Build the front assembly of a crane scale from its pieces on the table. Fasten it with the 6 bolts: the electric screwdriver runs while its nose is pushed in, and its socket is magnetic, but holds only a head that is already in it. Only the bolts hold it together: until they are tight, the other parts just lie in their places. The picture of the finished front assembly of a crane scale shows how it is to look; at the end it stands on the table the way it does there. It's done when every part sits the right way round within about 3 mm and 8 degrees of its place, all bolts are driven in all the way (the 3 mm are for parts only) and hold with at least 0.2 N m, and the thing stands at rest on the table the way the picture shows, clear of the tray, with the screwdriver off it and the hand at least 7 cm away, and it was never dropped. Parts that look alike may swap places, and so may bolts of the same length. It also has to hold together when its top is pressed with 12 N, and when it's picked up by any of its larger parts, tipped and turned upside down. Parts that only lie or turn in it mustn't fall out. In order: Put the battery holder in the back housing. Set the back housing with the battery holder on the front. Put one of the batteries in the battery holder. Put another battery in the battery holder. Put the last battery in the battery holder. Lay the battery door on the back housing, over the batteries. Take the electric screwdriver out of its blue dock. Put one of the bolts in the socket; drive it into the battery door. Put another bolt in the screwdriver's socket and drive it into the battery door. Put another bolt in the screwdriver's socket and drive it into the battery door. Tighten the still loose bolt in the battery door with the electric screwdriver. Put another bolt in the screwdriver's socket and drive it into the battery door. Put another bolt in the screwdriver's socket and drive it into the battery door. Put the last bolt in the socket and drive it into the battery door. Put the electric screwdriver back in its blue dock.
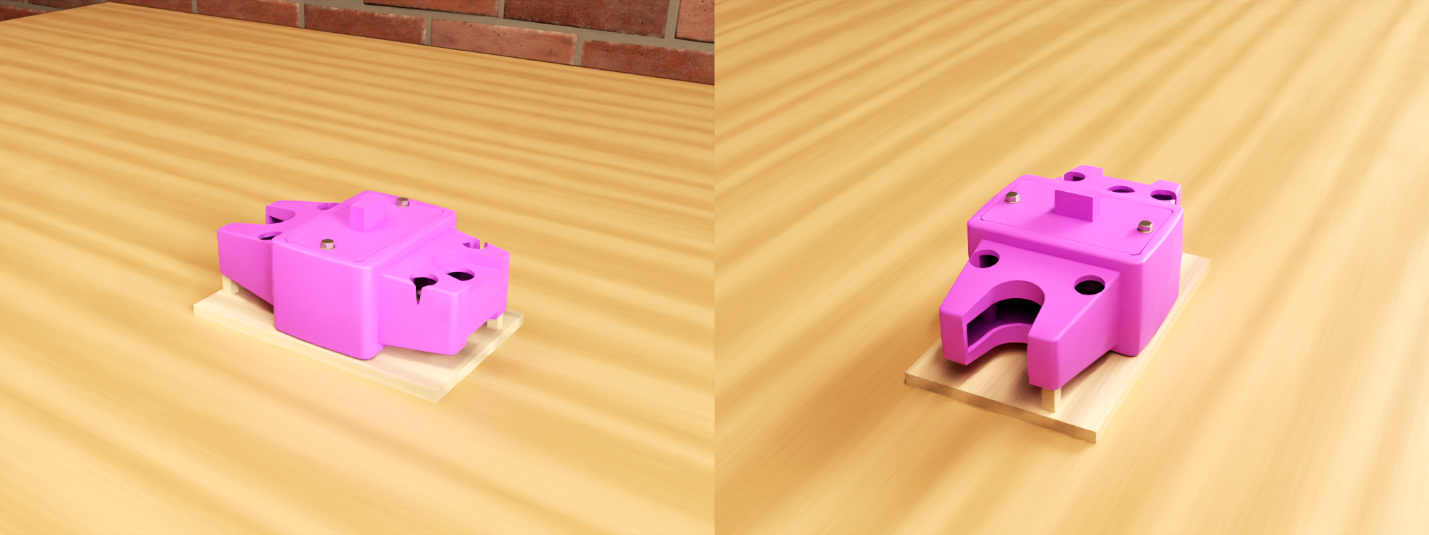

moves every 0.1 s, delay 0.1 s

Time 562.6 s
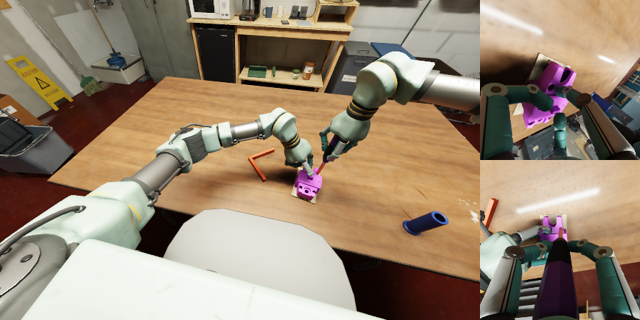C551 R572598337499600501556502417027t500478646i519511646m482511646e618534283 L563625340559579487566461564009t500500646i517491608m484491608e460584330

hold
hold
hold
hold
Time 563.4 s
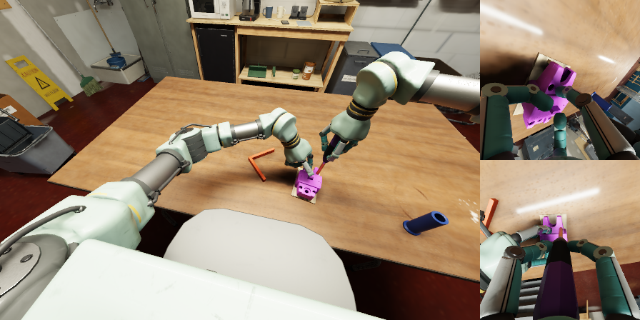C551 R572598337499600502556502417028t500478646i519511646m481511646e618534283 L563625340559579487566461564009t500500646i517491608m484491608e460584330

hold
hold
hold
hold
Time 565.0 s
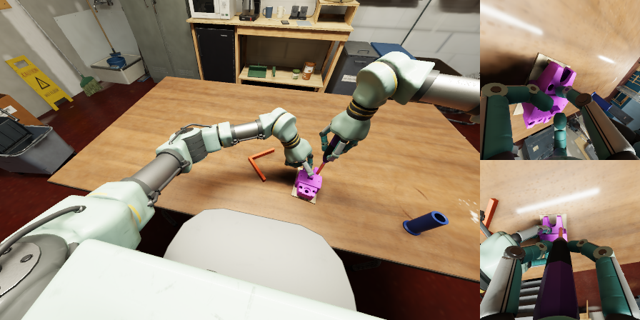C551 R572598337499600502556502417027t500479646i518511646m482511646e618534283 L563625340559579487566461564009t500500646i517491608m484491608e460584330

hold
hold
hold
hold
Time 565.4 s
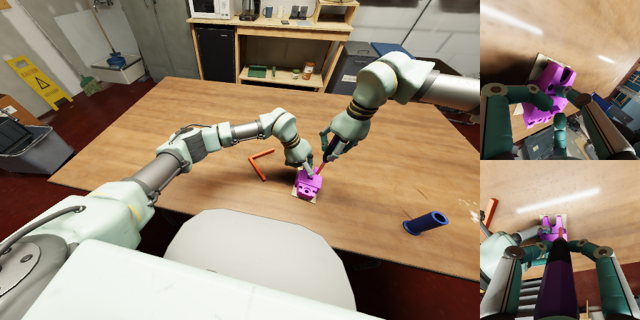C551 R572598337499600501556502417026t500479646i518511646m482511646e618534283 L563625340559579487566461564009t500500646i517491608m484491608e460584330

hold
hold
hold
hold
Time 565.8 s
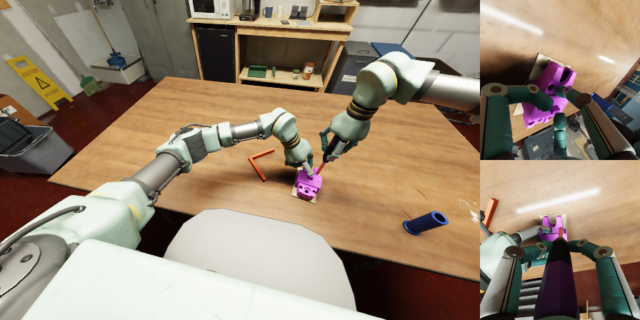C551 R572598337499600502556502417028t500478646i519511646m481511646e618534283 L563625340559579487566461564009t500500646i517491608m484491608e460584330

hold
hold
hold
hold
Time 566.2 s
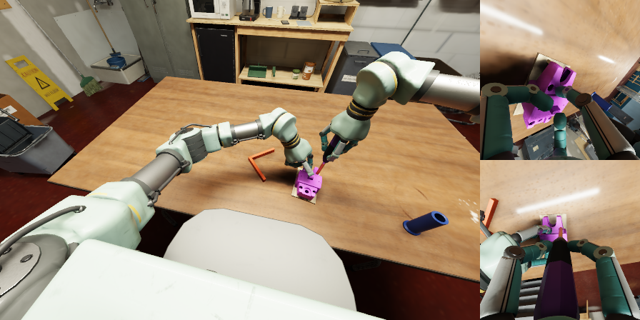C551 R572598337499600501556502417027t500479646i518511646m482511646e618534283 L563625340559579487566461564009t500500646i517491608m484491608e460584330

hold
hold
hold
hold
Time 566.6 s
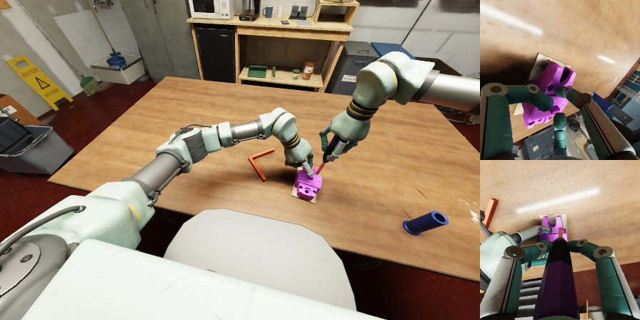C551 R572598337499600502556502417026t500479646i518511646m482511646e618534283 L563625340559579487566461564009t500500646i517491608m484491608e460584330

hold
hold
hold
hold
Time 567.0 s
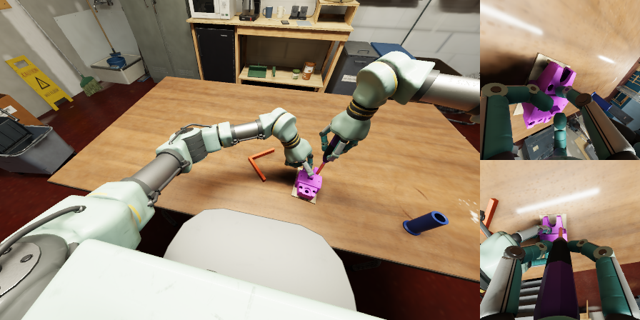C551 R572598337499600502556502417026t500479646i518511646m482511646e618534283 L563625340559579487566461564009t500500646i517491608m484491608e460584330

hold
hold
hold
hold
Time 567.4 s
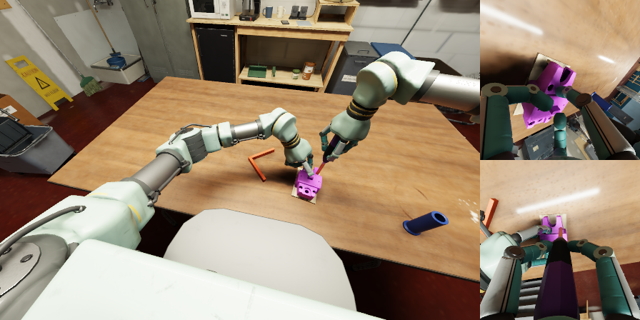C551 R572598337499600502556502417027t500479646i519511646m482511646e618534283 L563625340559579487566461564009t500500646i517491608m484491608e460584330

hold
hold
hold
hold
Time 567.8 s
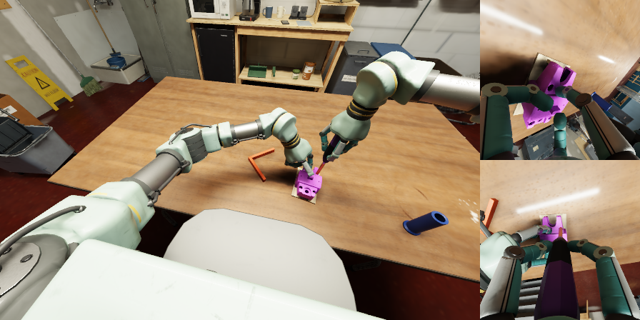C551 R572598337499600501556502417027t500478646i519511646m481511646e618534283 L563625340559579487566461564009t500500646i517491608m484491608e460584330

hold
hold
hold
hold
